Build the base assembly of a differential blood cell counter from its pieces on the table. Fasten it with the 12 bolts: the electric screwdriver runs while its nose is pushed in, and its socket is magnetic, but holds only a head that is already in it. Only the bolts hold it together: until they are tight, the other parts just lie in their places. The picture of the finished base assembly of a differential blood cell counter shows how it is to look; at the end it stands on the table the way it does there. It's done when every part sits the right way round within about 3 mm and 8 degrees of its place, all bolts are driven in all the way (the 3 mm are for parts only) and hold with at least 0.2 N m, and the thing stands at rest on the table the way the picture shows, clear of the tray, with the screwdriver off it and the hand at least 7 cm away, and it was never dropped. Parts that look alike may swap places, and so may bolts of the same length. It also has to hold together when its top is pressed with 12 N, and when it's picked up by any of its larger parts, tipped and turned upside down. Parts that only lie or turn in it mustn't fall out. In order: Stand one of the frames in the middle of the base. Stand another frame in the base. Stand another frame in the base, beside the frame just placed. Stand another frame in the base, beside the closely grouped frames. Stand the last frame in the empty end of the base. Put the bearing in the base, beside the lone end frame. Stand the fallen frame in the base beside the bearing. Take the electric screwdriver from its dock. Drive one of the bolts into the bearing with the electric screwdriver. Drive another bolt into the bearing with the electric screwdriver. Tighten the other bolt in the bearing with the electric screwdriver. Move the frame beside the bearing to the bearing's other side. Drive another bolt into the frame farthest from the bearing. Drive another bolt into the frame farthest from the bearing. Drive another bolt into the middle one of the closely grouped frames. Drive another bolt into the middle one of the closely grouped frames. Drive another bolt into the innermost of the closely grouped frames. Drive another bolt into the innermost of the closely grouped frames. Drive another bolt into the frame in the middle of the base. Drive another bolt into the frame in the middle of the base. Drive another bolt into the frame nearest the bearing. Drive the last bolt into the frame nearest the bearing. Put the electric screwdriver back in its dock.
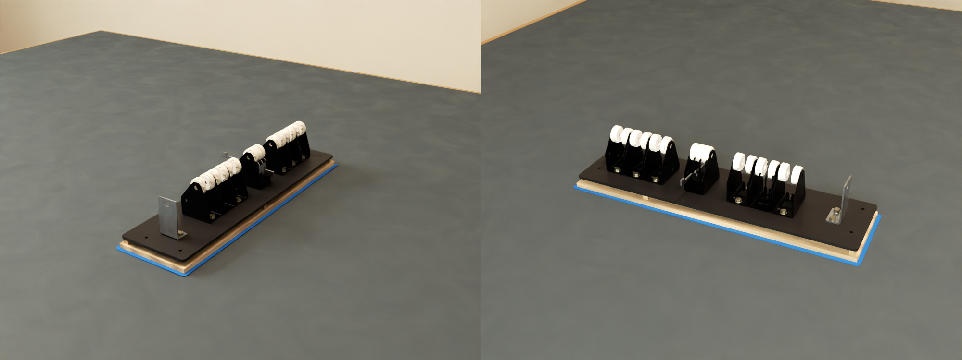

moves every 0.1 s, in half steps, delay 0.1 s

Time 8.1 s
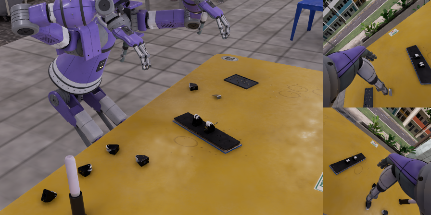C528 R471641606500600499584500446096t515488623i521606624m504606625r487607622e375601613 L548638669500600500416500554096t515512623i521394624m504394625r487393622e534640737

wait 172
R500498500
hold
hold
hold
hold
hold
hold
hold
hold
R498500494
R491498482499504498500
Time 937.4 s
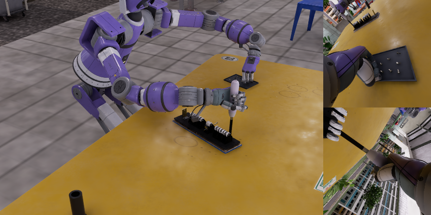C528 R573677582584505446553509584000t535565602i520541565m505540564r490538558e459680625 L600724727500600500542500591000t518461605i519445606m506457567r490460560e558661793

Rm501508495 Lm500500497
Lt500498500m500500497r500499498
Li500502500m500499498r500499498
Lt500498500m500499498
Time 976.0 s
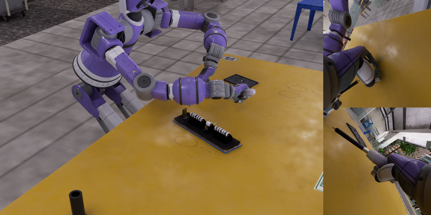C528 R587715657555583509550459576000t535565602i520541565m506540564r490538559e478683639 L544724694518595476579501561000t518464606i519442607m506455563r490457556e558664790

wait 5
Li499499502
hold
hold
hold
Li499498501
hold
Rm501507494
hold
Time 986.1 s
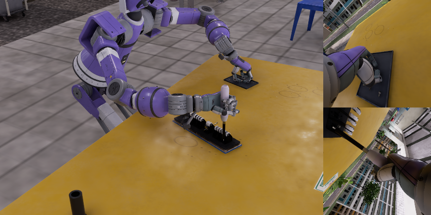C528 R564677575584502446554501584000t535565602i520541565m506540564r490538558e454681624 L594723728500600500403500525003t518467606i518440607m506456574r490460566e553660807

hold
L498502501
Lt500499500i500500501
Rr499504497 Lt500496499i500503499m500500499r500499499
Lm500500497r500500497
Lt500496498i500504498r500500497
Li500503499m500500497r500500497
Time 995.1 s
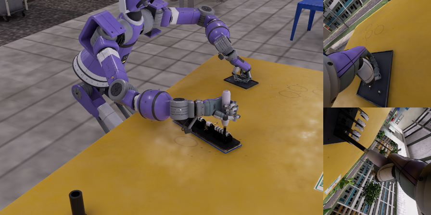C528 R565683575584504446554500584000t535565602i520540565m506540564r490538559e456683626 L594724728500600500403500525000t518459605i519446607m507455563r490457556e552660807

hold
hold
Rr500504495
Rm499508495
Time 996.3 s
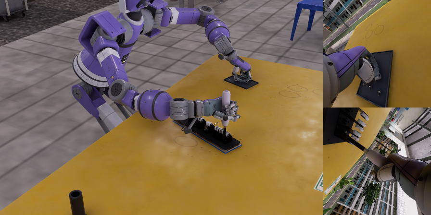C528 R565683575584504446554500584000t535565602i521541565m506540564r490537558e456683626 L594724728500600500403500525000t518459605i519446607m507455563r490457556e552660807

Lt500498499
hold
hold
hold
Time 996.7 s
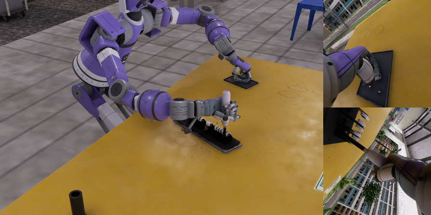C528 R565683575584504446554501584000t535565602i521541565m506540564r490537558e456683626 L594724728500600500403500525000t518459605i519446607m507455563r490457556e552660807

hold
hold
Rr500505496
hold
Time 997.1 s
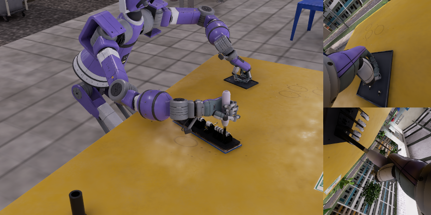C528 R565683575584503446554501584000t535565602i521541565m506540565r490538559e456683626 L594724728500600500403500525000t518459605i519446607m507455563r490457556e552660807

hold
Rm499507494
Ri500506493
hold
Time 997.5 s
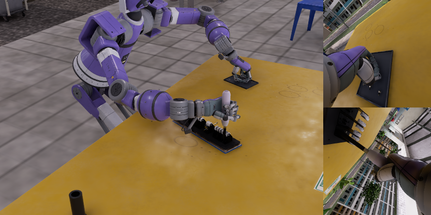C528 R565683575584503446554500584000t535565602i520541565m505540564r490538559e456683626 L594724728500600500403500525000t518459605i519446607m507455563r490457556e552660807

hold
hold
hold
Ri501506493
Rm501507494
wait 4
Rr499504495
hold
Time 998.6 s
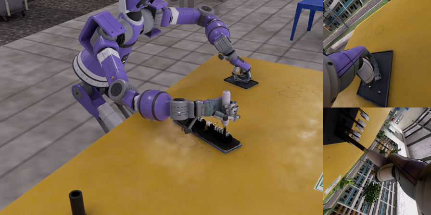C528 R565683575584503446554500584000t535565602i520540565m506540564r490537558e456683626 L594724728500600500403500525000t518459605i519446607m507455563r490457556e552660807

hold
Rm500508495
hold
Rr500505496
hold
hold
hold
hold
Rm499508495
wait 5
Rm500508495
hold
Rm501507495
hold
hold
hold
Rr499505496 Lt500498500
hold
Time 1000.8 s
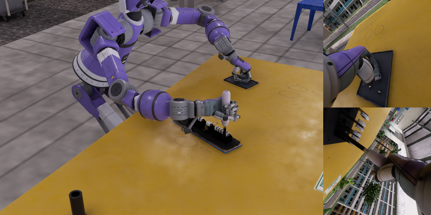C528 R565683575584503446554500584000t535565602i520540565m506540565r490538558e456683626 L594724728500600500403500525000t518459605i519446607m507455563r490457556e552660807

hold
Lt500497499
hold
Rm500507494r500505496
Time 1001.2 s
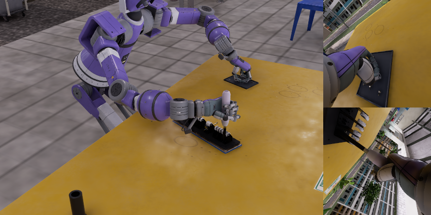C528 R565683575584503446554500584000t535565602i520540565m505540564r490538558e456683626 L594724728500600500403500525000t518460606i519446607m507455563r490457556e553660807

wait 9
Rm499508495
hold
hold
hold
hold
Rm500508495
hold
hold
Rm501507495
hold
hold
hold
hold
Rm500507494
Ri500507494
hold
hold
R500506500 L500500500
R500494500 L499488498502504501500e502486501
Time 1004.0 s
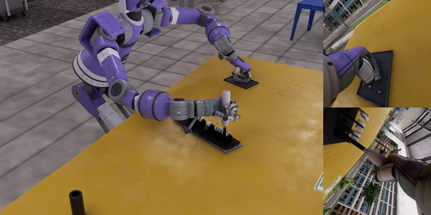C528 R565683575584504446554500584000t535565602i520541565m506540564r490538559e456683626 L594724728500600500403500525000t518460606i519446607m507455563r490457556e552660807

R500474500 L494474493505510503500
R498446501i501506493 L480476481510530506500
R498422507502498499500 L462488469515548510500t500496498
R504450538512494507500 L451498464518562512500
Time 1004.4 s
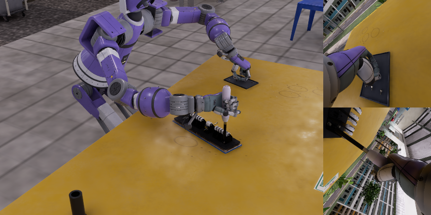C528 R565672576584504447553500585000t535565602i520540565m506540564r490538559e454680624 L588720724496600509413492548000t518460606i519446607m507455563r490457556e554657806

R512490567525488514500 L448500461518568512500
R515524585530486519500 L450500462515568510500
R513534586530488519500r500505495 L449498460513570509500t501496498e513488472
R513542586530488519500e499510504 L446498461510570507500
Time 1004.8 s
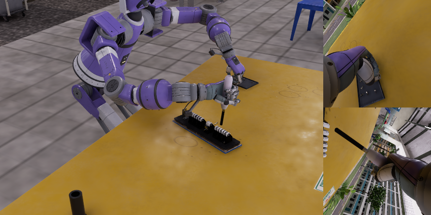C528 R568678593587524457547488588000t535565602i520540565m506540564r490538558e451679622 L578720717498598522447480582000t518460606i519446607m507455563r490457556e556655801

R515542583530488519500m499508495 L446498463505570505500
R517542584529488521500 L446498463501570504500
R517544583527488522500 L447498467499570502500
R517542583527490522500 L445498465496570499500
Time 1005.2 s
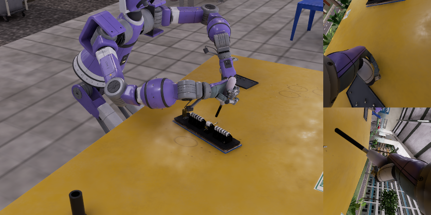C528 R571686609586541468543478588000t535565602i520540565m505540565r490538558e452681624 L568719710506597522487479597000t518460606i519446607m507455563r490457556e558655796

R515542585527492522500r499505496 L445500467491570498500
R515540585525492522500 L445500467487570497500
R515540585525492522500m500508495 L446498469484570496500e505506486
R517542584525492524500 L445498467480570495500
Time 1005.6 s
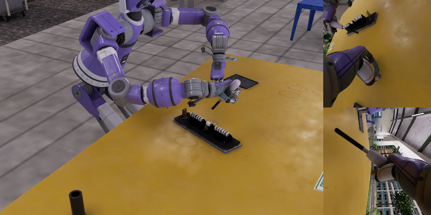C528 R575697629578560484542468585000t535565602i520540565m505540565r490538558e456682625 L556719702517598506541487590000t518460606i519446607m507455563r490457556e558656793

R517542583523494525500 L446498469476566494500
R517538583523494523500 L448500471474562495500
R515540585523496525500 L453502472475556492500
R517542584522496525500m501507494 L467510478482542495500
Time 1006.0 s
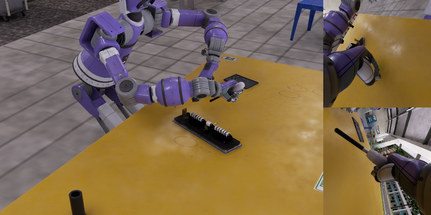C528 R578705645569572496545462581000t535565602i520540565m505540565r490538558e463683628 L546719696519597483572498569000t518460606i519446607m507455563r490457556e558661791

R516542581522496525500 L482516486489524497500e500512492
R513544577519496524500 L493516496i500503499
R507542571516498519500 L498506501498502501500
R495536551510500512500
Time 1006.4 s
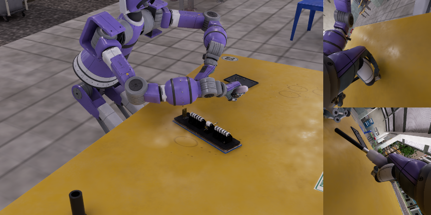C528 R580715662557582508549459577000t535565602i520540565m506540564r490538558e470685634 L544721694518595476579500561000t518459606i519446607m507455563r490457556e558662790

R486528531 L500500500i501504498
R487514514
R495504504
Rm499508495
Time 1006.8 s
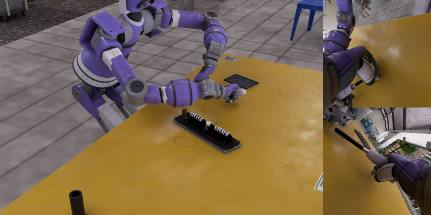C528 R579719666555583509550458576000t535565602i520540565m506540564r490538558e469687634 L544721694518595476579500561000t519459606i519446607m507455563r490457556e558663790

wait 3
Ri501506493
hold
L500506500
L500512500
L500514500t499496498
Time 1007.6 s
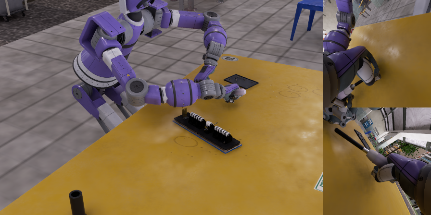C528 R579719666555583509550458576000t535565602i521540565m505540565r490538558e469687634 L544722694518595476579500561000t519459606i519446607m507455563r490457556e558663790

Rr500505495 L500512500
Rm501507494
hold
hold
